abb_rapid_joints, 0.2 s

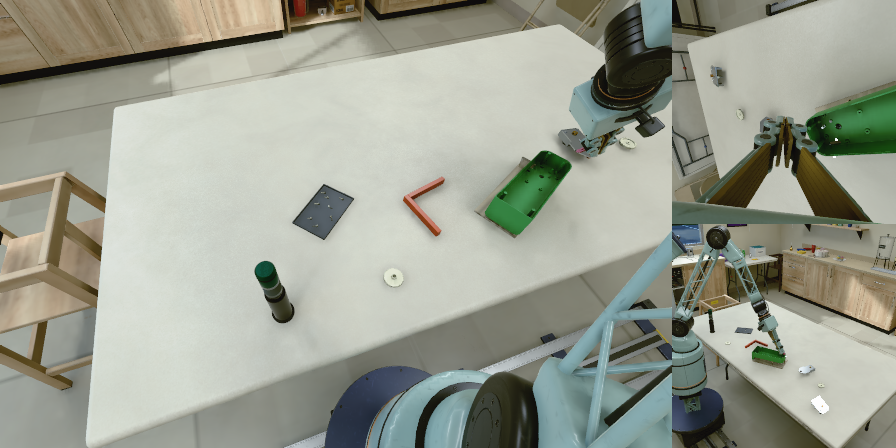R joints 22 24 133 -107 21 -112, 626 -365 156, 31 -49 -82, -13 83 -54, 1. Torso joints 7. Base. Head 2 57. Camera 50 213 664, 55 2 -84, 4 -100 0
MoveAbsJ [21.8,24.3,132.7,-107.3,21.1,-111.6], vmax, fine, tool0;
g_MoveTo 0.6;
Set_torso [7.0];
Set_base [0.0,0.0,0.0];
Set_head [2.5,56.6];

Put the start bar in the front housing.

MoveAbsJ [21.3,24.0,134.3,-117.7,18.8,-115.1], vmax, fine, tool0;
g_MoveTo 0.0;
Set_base [0.1,-0.1,0.0];
